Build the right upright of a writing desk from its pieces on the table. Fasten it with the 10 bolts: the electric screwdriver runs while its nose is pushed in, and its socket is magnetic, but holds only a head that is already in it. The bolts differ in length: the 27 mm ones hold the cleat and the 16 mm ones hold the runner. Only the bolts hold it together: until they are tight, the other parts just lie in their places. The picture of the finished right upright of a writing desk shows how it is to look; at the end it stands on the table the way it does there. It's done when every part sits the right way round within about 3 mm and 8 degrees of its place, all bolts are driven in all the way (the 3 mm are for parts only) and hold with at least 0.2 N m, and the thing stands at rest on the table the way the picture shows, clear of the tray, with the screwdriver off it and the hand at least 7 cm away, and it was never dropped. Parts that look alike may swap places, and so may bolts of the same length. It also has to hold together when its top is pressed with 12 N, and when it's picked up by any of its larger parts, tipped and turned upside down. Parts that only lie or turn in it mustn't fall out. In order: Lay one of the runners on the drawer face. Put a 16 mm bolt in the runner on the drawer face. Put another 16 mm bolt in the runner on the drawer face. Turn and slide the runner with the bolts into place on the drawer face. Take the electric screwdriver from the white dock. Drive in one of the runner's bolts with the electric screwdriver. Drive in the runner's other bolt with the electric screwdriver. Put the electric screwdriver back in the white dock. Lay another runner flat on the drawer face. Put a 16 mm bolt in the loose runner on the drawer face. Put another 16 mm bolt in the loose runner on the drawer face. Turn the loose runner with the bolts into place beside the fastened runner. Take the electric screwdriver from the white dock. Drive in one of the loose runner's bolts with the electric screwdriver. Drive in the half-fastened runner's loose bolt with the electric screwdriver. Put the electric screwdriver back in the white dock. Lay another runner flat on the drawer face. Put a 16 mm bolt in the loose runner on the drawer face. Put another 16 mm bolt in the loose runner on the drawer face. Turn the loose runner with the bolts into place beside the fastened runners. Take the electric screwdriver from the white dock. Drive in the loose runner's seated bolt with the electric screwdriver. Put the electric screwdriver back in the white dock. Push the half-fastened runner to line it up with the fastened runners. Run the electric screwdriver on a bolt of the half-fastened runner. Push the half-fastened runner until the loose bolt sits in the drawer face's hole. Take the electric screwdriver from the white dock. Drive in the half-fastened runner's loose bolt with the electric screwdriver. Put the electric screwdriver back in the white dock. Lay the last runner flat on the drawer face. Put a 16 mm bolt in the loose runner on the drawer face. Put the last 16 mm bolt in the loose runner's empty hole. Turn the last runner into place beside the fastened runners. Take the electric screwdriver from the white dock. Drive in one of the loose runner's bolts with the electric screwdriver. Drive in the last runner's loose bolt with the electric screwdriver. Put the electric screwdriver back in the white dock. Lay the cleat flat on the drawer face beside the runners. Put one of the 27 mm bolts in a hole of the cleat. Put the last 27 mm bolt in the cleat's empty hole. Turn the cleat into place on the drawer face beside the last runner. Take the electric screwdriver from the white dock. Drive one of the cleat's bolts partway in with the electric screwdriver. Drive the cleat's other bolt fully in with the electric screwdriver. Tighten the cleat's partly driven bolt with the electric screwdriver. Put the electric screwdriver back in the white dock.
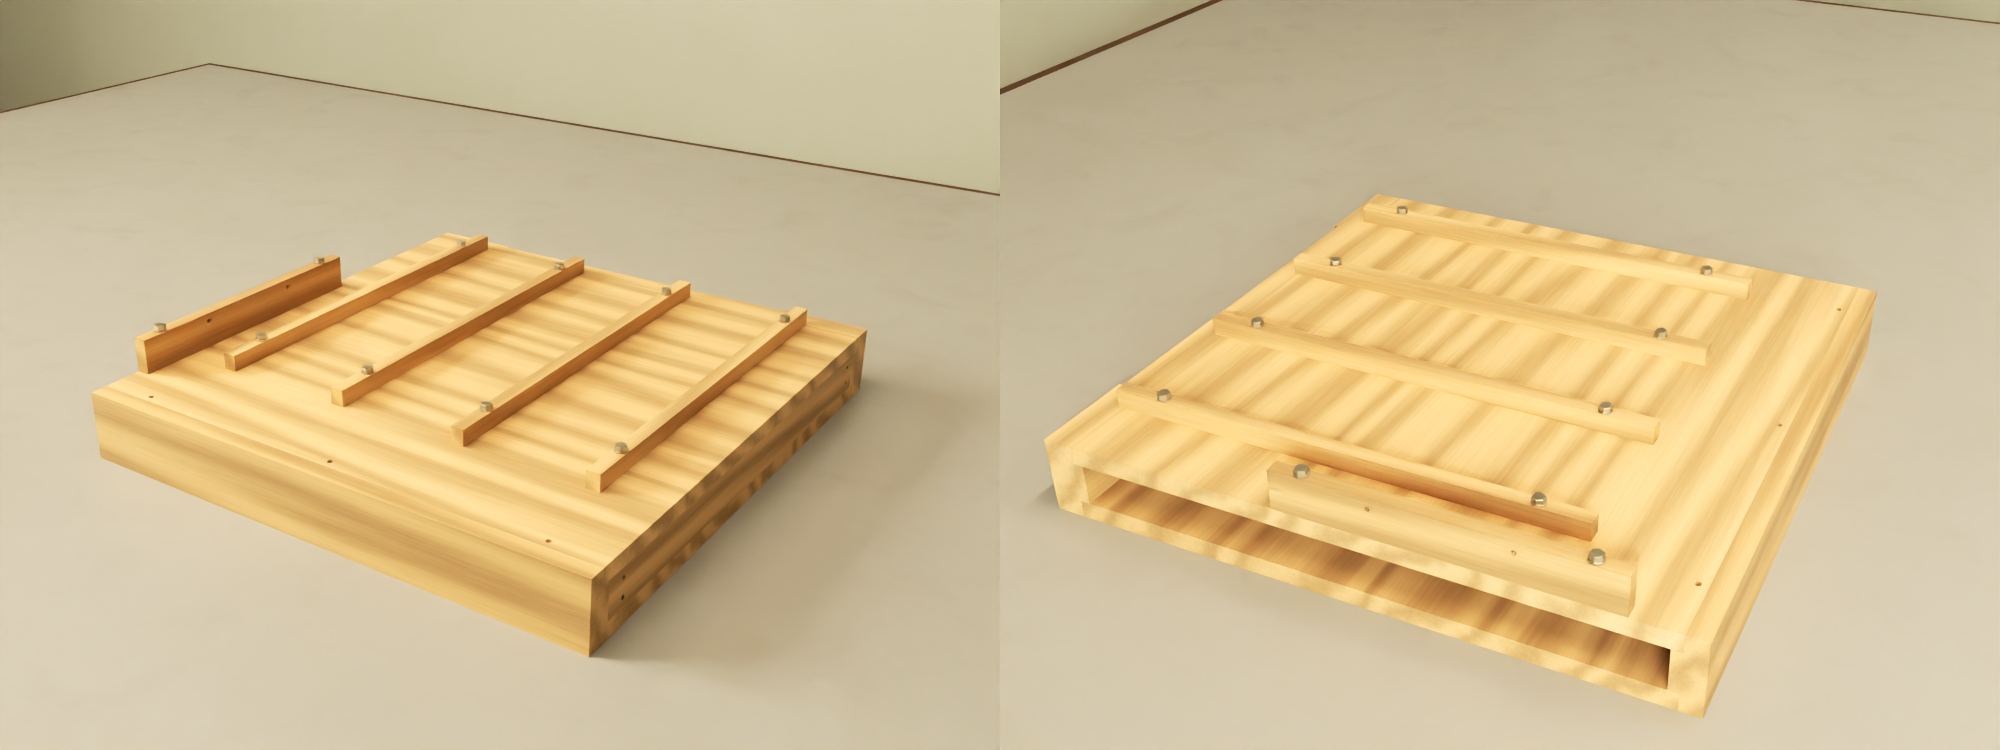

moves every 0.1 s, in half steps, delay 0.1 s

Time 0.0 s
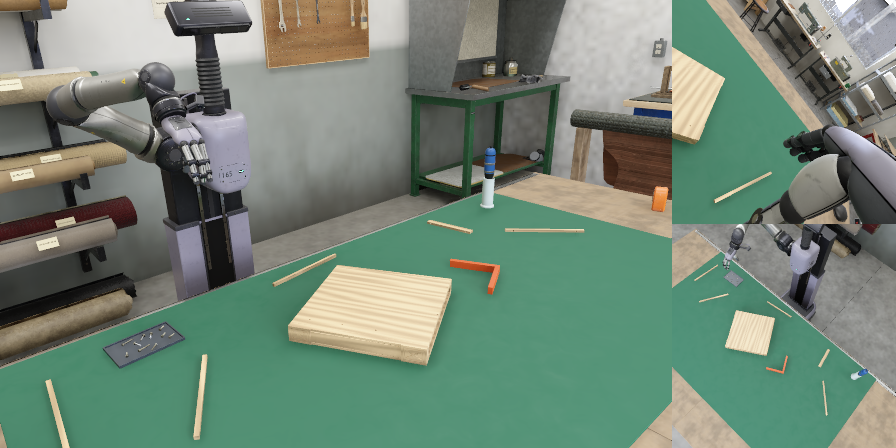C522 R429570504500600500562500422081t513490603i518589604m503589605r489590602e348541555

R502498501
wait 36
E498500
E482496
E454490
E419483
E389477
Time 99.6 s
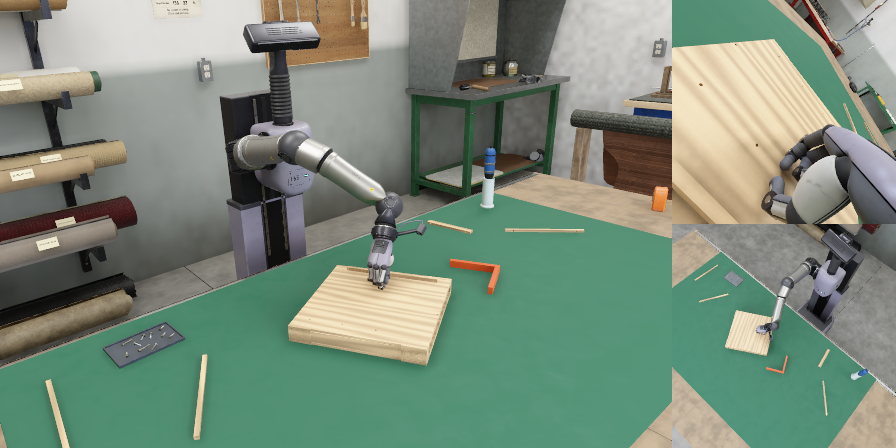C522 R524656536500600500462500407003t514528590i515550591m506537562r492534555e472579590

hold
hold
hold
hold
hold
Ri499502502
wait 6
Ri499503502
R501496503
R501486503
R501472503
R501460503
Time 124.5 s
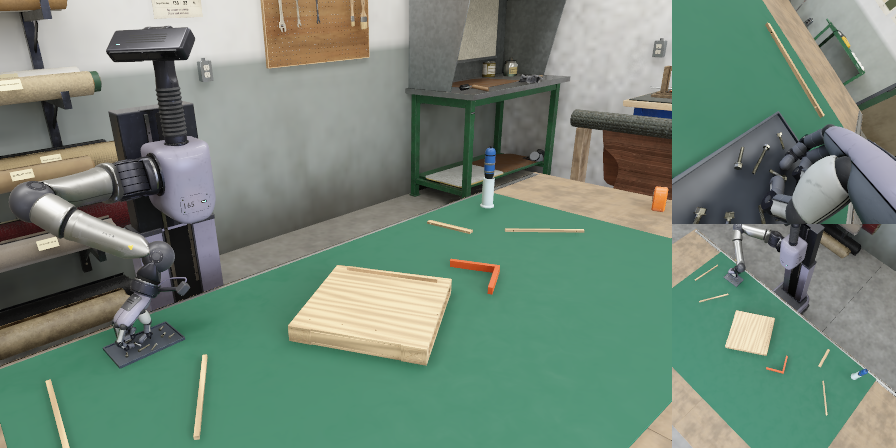C522 R385664495500600501437501423003t514528590i515551592m506537562r492534555e332587523

Rt501505498i501494497m500500497r500500497
Rt501506498i501494498
Rt500503499i500497499
R500500502t500503499i500497499m500500497r500500498
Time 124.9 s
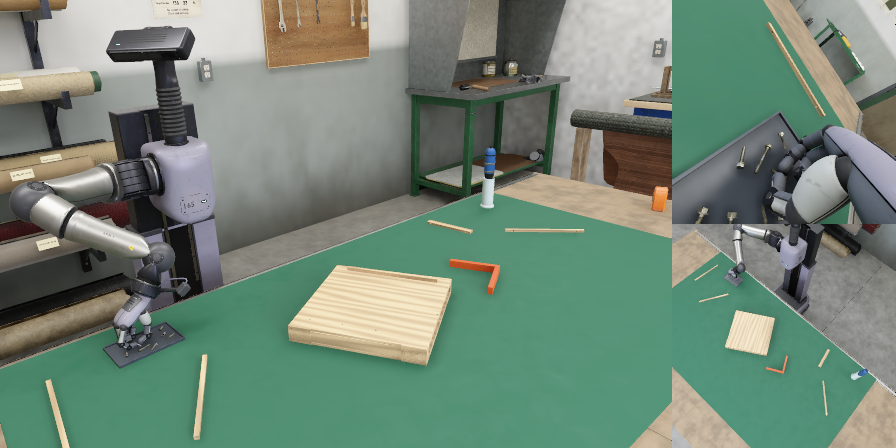C522 R385665495500600501437501423000t515532589i516546589m506537560r492534553e333587522

Rt500503499r500500498
Ri500497499m500500497r500500498
R500502502t500503499m500500497r500500498
Rr500500498
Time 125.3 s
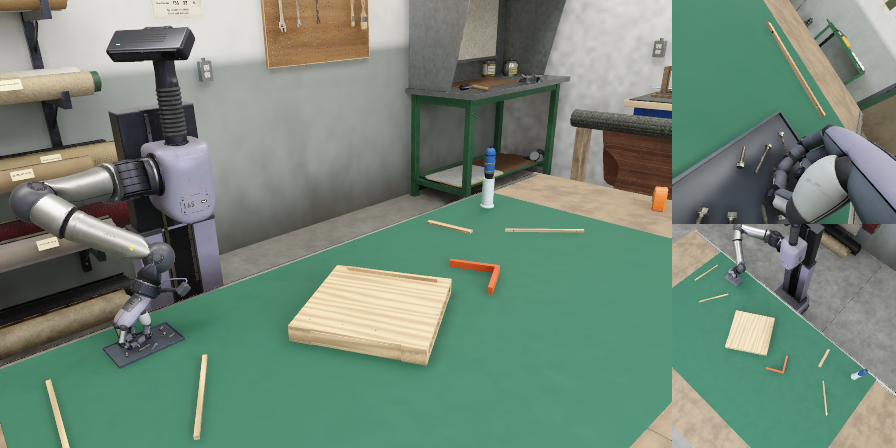C522 R385665495500600501437501423000t515533588i516545590m506537557r492534551e333587522

R500500500t500502500i500498500m500500498r500500498
Rm500501498r500501498
Rt500503499i501497499
Rt500501500i500498500
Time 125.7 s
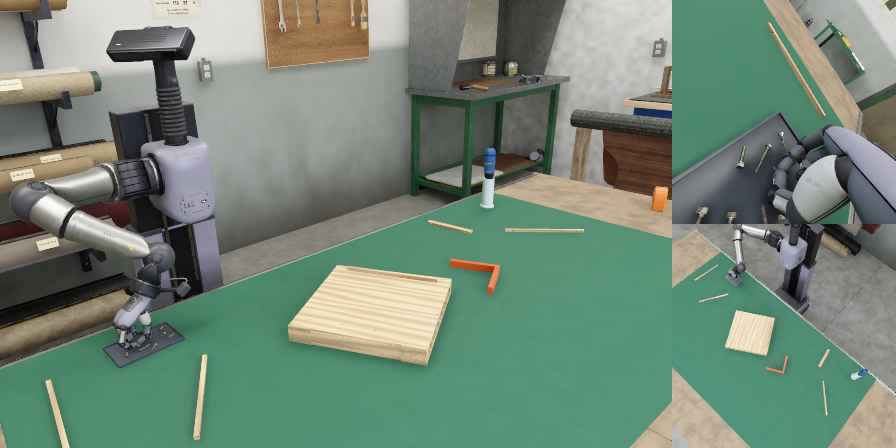C522 R385665495500600500437501423000t515533589i516545590m506537554r492534548e333587522

Rm500500502r500501501
hold
Rt500503499m500499503r500500502
hold
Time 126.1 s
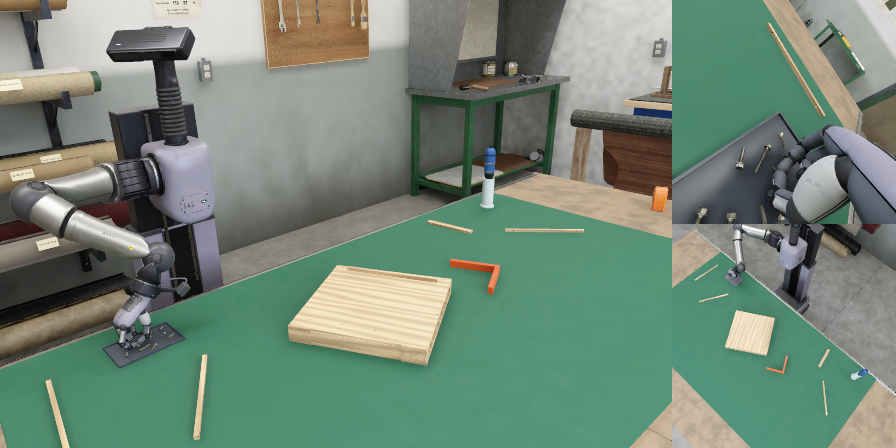C522 R385665495500600500437501423000t515533589i516544590m506538554r492535549e333587522

R500500502
hold
hold
Ri500498499
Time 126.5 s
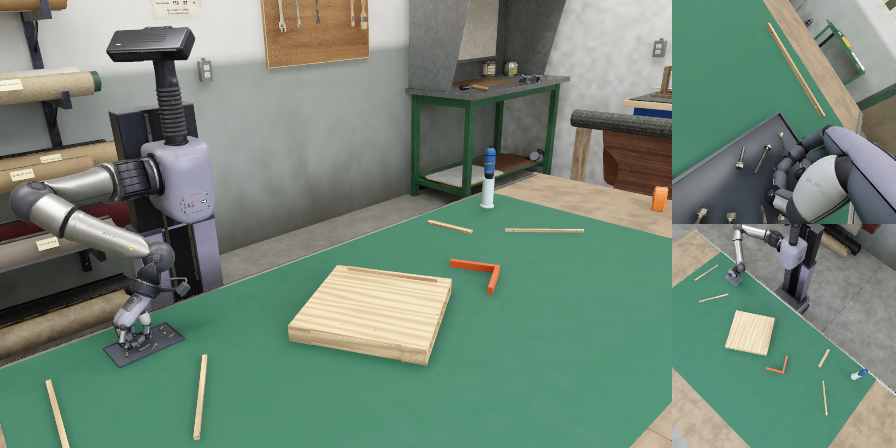C522 R385665495500600500437501423000t515533589i516545591m506537556r492535550e333587522

hold
hold
hold
Re588376505
hold
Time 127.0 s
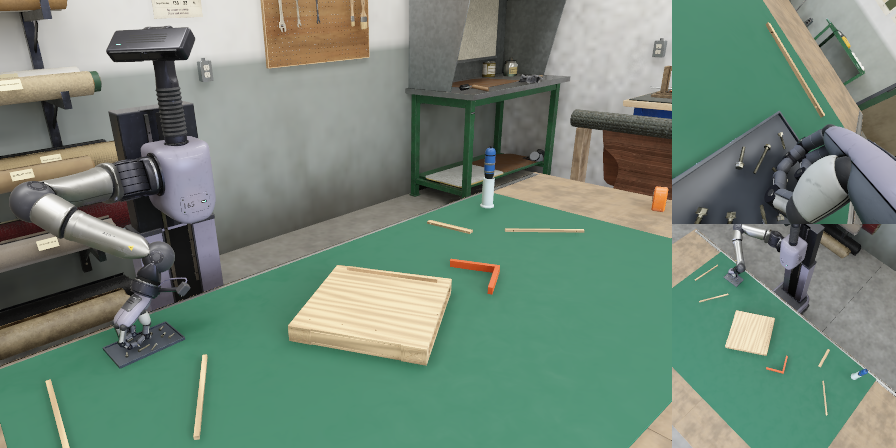C522 R385665495500600501437501423000t515533589i516545591m506537556r492535550e333587522

Rt500502500
hold
Ri500497499
Rt500503499
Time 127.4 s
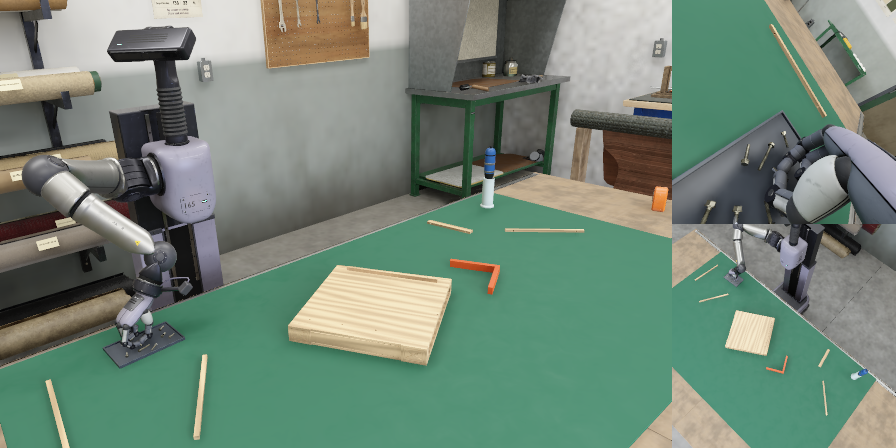C522 R386665495500600501437501422000t515533589i516545590m506537556r492535550e343573523

Ri501496498m500500499r500500499
Rt501504499
Rt501505498i501495497m500501498r500501498
Rt501504499i501496498
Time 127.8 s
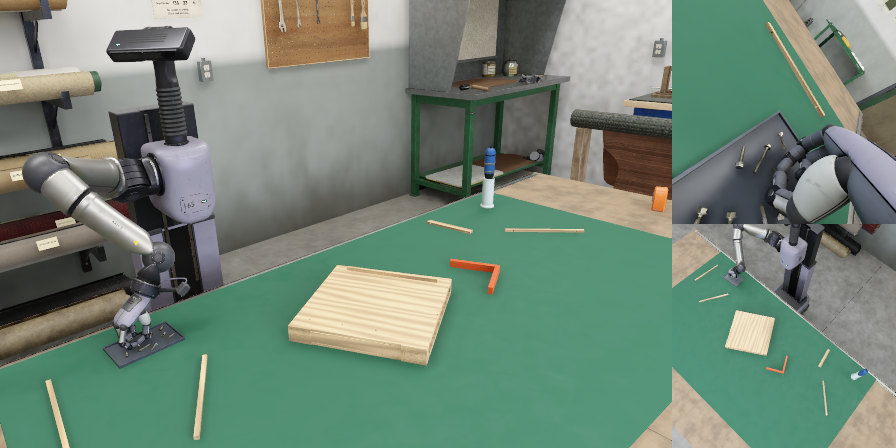C522 R385665495500600501437501423000t515534589i516545591m506537555r492535549e344571523

Rt500503499i500497498m500501498
Rt500502500i500497499
R500498502i500498499
R500494502t500501500m500499501r500499501
R500486502m500499502
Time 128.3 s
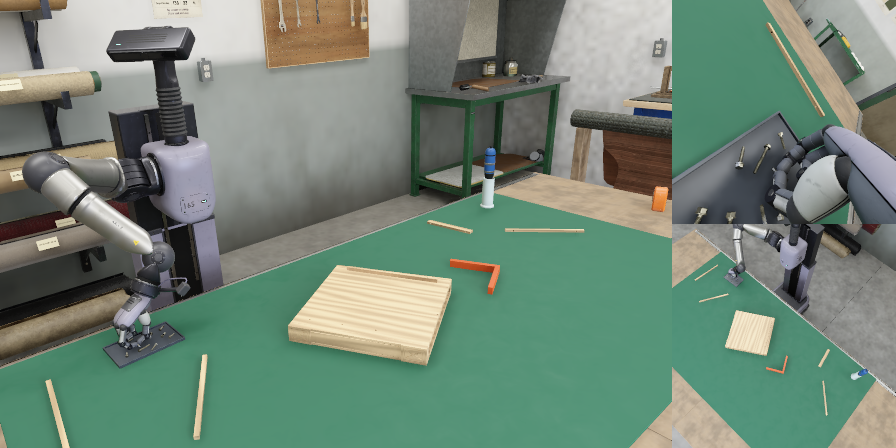C522 R385665495500600501437501423000t515533590i516545591m506538553r492536548e344571523

R500478502i500499499m500499503r500499502
R500472502i500498499
R500472502
R500478502m500500501r500500501
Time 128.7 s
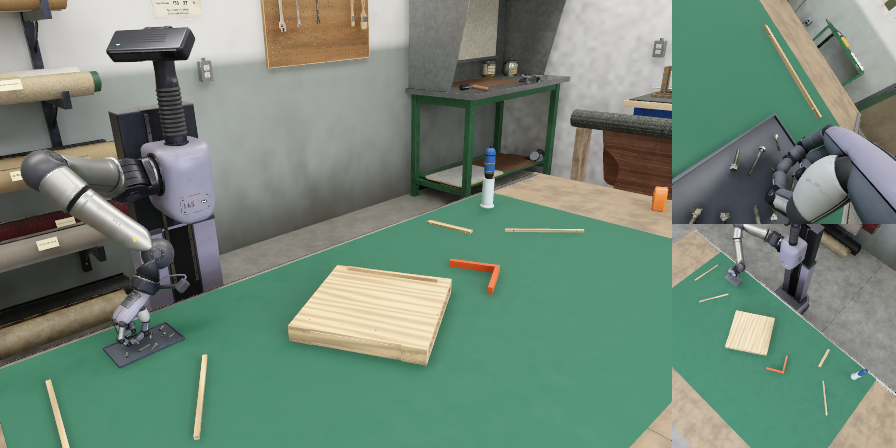C522 R385662495500600501437501423000t515533590i516545591m506537556r492535550e342570524

Rm500500501r500500501
hold
Rm500500501r500500501
hold
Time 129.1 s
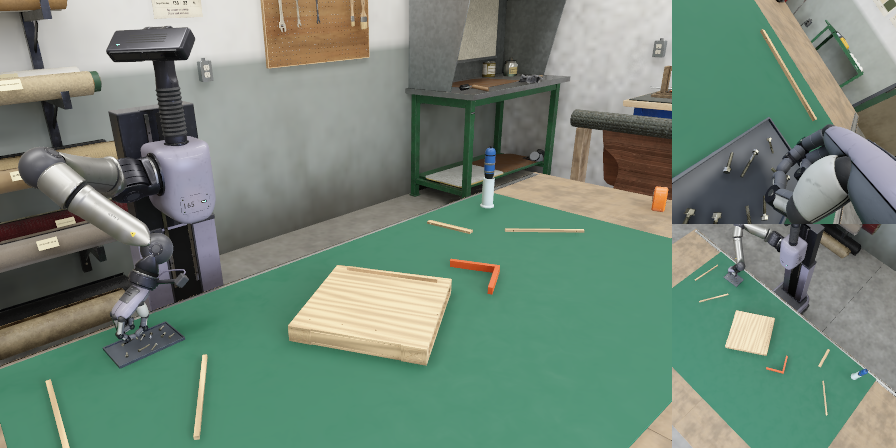C522 R385660495500600501437501423000t515533590i516545591m506537557r492535551e341569525

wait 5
Ri500499500
hold
hold
Ri500498499m500500501
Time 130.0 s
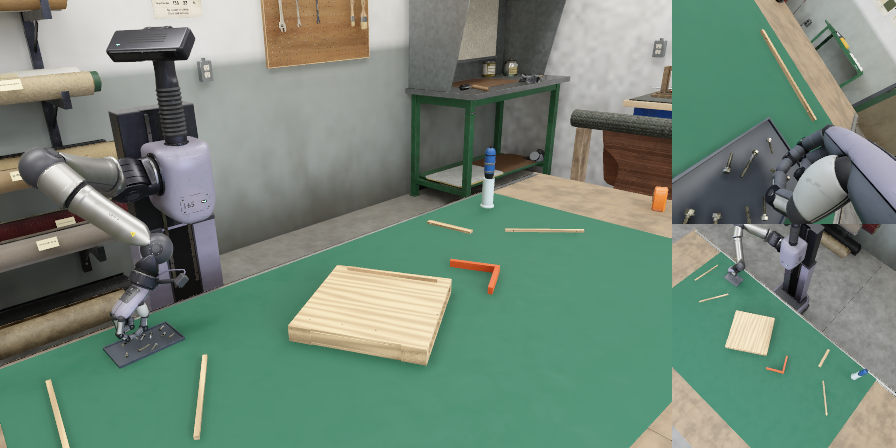C522 R385660495500600501437501423000t515533590i516545591m506537557r492535551e341569525

hold
hold
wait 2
Rt501501500
hold
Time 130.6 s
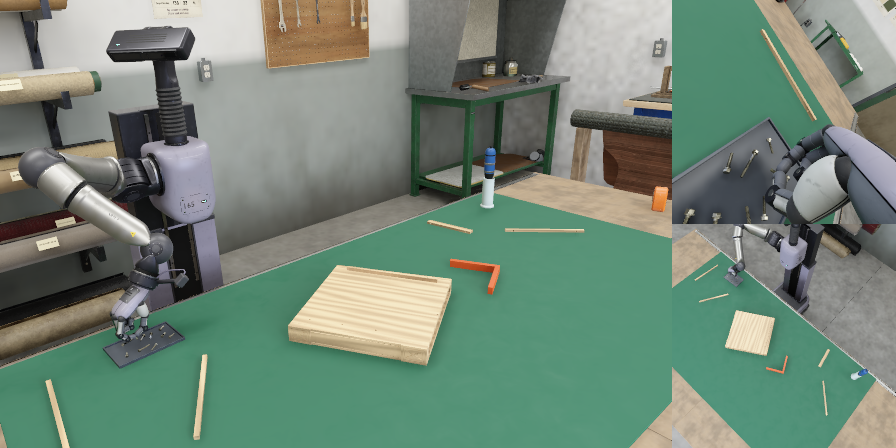C522 R385660495500600501437501423000t515533590i516544591m506537558r492535551e341569525

hold
hold
hold
hold
